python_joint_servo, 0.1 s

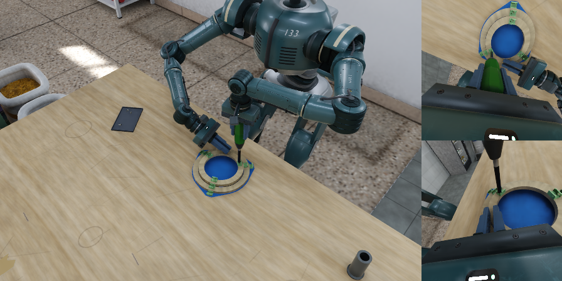R joints 55 36 -85 91 -54 45 -82, 389 19 803, -22 86 -46, 97 25 0, 8. L joints 93 32 -90 111 -86 91 -87, 401 89 941, -1 0 -100, 26 -97 0, 33. Torso joints 357. Base. Camera 1043 619 1759, -48 -51 -72, -70 71 -3
right.servo_j([0.962, 0.625, -1.479, 1.593, -0.944, 0.792, -1.439])
right.gripper.move(0.008)
left.servo_j([1.623, 0.567, -1.575, 1.929, -1.509, 1.581, -1.518])
left.gripper.move(0.033)
torso.move(0.357)
base.move(0.000, 0.000, 0.000)

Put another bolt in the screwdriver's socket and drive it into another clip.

right.servo_j([0.956, 0.623, -1.478, 1.587, -0.943, 0.792, -1.448])
right.gripper.move(0.009)
left.servo_j([1.624, 0.569, -1.575, 1.937, -1.518, 1.577, -1.512])
left.gripper.move(0.000)
